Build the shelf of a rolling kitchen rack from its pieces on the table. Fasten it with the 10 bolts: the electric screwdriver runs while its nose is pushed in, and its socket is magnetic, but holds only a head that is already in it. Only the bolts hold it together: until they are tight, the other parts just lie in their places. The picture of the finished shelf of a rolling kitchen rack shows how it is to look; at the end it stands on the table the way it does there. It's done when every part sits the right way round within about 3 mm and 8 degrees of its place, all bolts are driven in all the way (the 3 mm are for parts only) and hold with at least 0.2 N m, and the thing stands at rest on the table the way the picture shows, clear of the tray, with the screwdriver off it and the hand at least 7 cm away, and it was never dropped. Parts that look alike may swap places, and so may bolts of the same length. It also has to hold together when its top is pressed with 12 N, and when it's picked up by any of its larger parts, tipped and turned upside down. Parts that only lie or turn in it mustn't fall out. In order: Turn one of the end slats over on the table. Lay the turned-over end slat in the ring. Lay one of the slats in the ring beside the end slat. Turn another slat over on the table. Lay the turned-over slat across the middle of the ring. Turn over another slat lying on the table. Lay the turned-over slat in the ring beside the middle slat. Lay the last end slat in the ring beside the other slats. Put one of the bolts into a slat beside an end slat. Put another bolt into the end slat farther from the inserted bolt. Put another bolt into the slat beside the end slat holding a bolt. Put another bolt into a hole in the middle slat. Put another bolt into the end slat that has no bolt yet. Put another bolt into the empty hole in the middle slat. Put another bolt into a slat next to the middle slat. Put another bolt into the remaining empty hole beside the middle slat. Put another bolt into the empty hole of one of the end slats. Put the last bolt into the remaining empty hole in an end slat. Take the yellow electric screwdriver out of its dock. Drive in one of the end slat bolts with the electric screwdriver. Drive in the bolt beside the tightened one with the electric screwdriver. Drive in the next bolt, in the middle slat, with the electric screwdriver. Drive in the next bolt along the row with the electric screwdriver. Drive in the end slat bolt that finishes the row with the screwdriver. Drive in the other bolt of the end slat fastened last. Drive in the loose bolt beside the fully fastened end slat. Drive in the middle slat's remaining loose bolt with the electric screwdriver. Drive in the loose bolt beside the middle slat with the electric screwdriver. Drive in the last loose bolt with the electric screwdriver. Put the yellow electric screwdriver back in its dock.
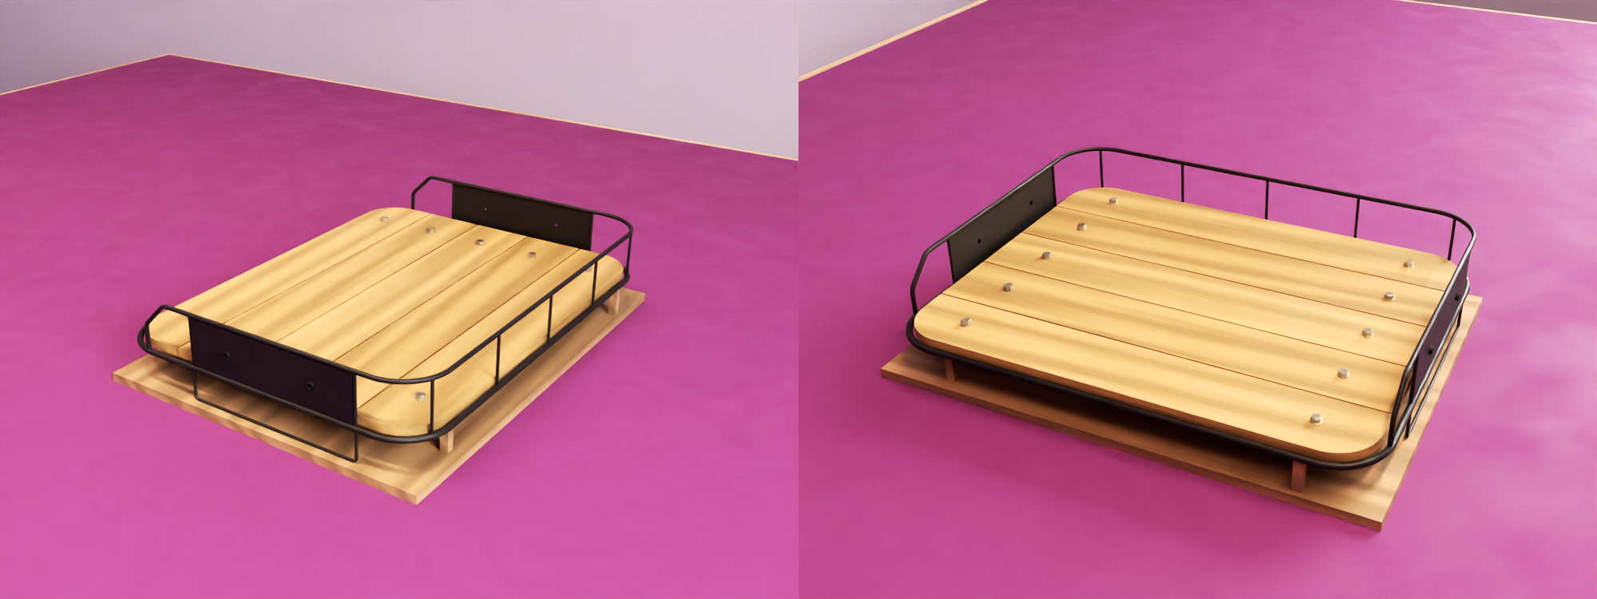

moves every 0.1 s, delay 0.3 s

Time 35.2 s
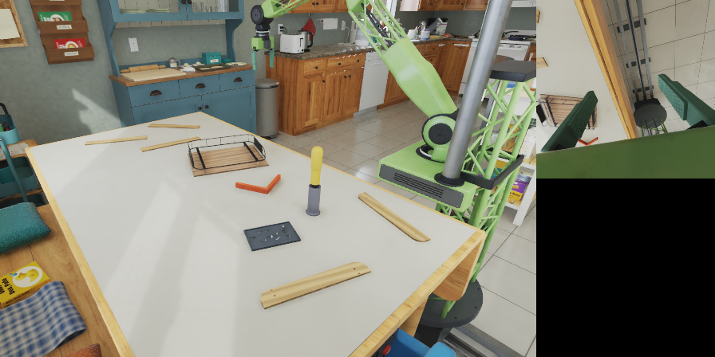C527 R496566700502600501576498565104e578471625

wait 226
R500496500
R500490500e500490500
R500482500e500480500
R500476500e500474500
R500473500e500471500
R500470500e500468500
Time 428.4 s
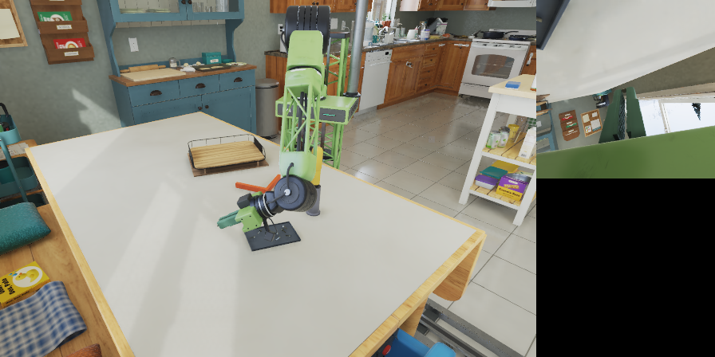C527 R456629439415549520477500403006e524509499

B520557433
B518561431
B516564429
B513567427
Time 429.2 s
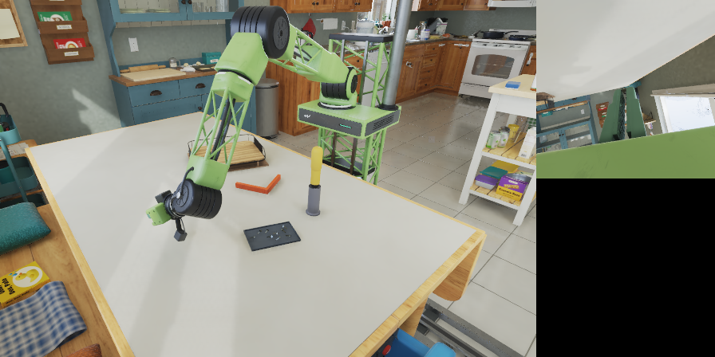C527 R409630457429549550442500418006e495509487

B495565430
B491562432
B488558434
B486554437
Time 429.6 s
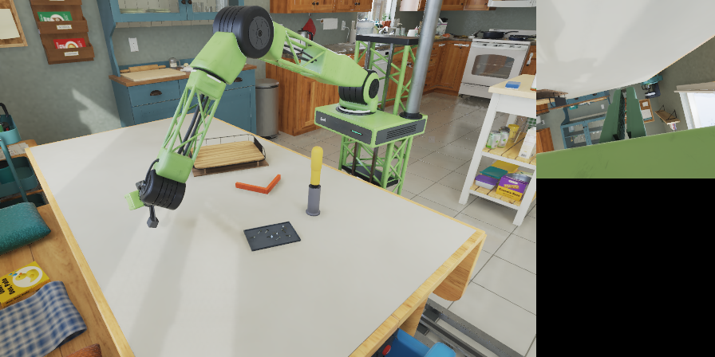C527 R392630481443549566424500435006e482509490

B485549442
B484544446
B484539450
B484534455
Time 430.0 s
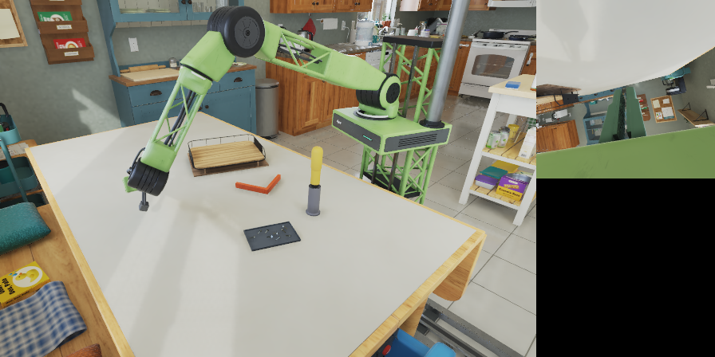C527 R388629507457549576413500451006e478509498

B485528461
B487524467
B489519472
B491514478
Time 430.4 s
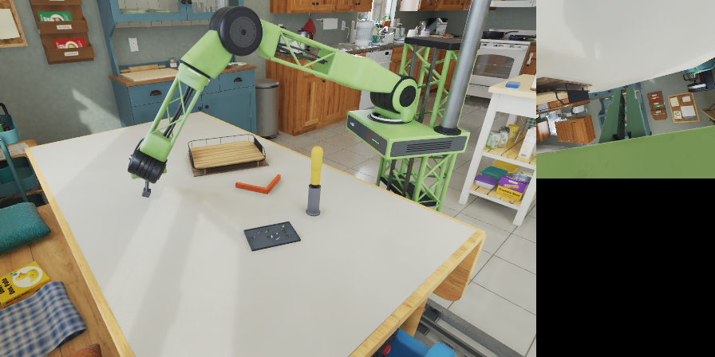C527 R390630527467549581408500462006e477509506

B494510485
B497506492
hold
hold
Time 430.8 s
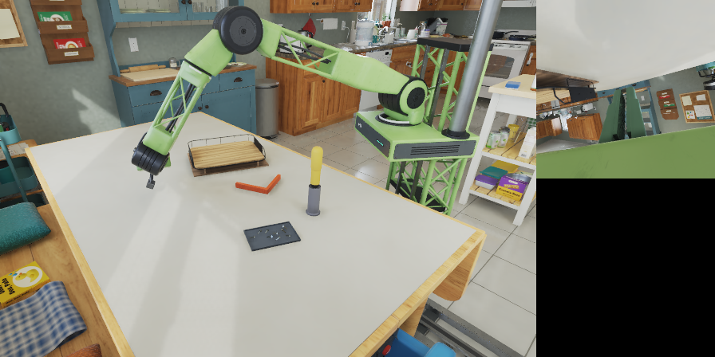C527 R392629540473549583405500469006e478509512

hold
hold
hold
hold
hold
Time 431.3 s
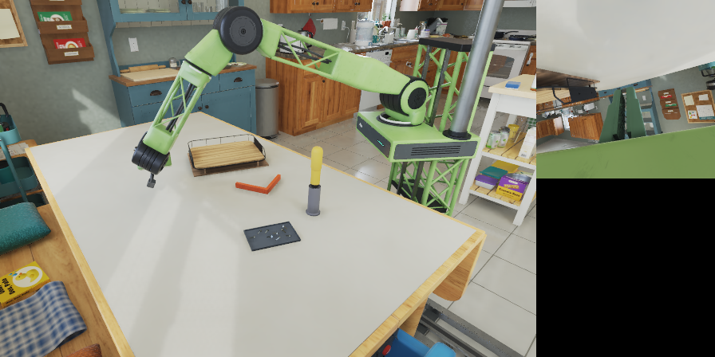C527 R392629541474549583405500470006e478509513

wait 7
R501498502499501499500
R503496504497502497500
R507493508494505493500
R511490511491507491500
R513489513489508490500
R513490514488508489500
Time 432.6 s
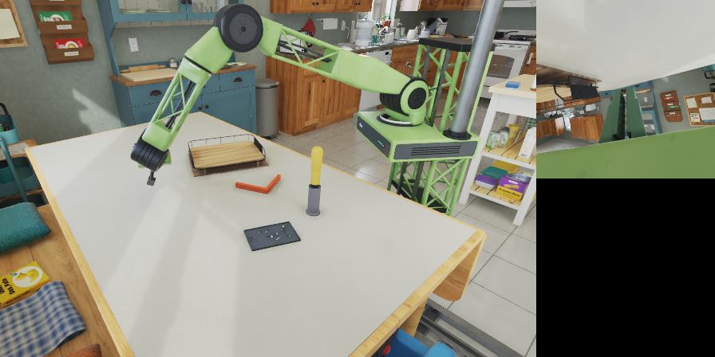C527 R393628542477552582404502472006e478508514

R512494513487508490500
R512494513487509491500
R512494513487509491500
R511497512486508492500
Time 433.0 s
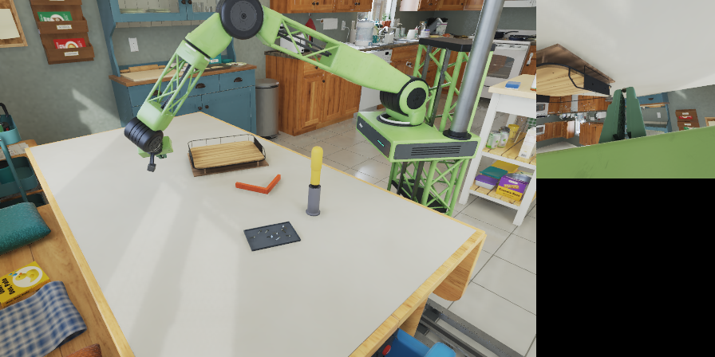C527 R399624548495566575403513482006e479500522

R512498512485508494500
R512498512485508495500
R511500511485508495500
R511500512484509496500
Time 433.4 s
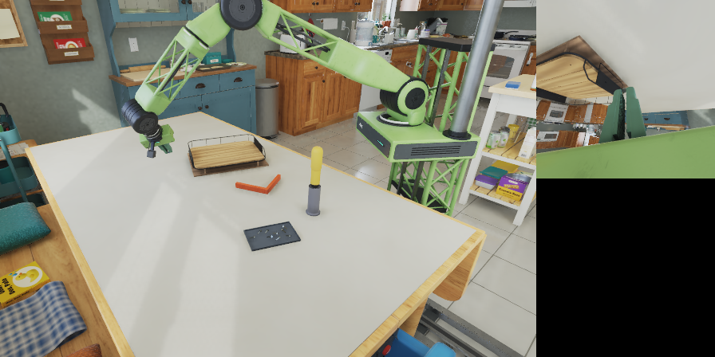C527 R405622554514581557403523491006e479493536

R511499512484509498500
R510500512484509499500
R510501512485509500500
R509501513485509501500
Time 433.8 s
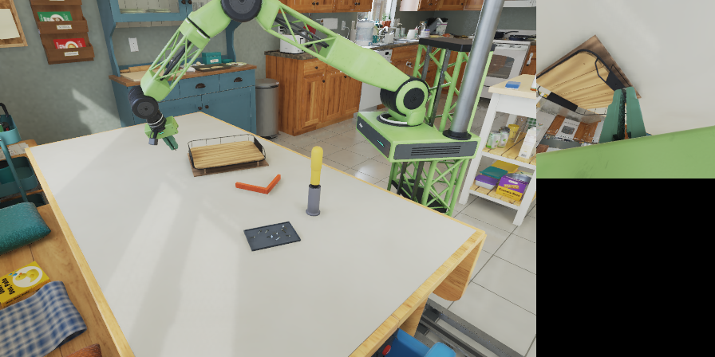C527 R409622559524589538404527497006e479489545

R509499514485509503500
R509500515486510504500
R509501515487511505500
R509501515487511506500
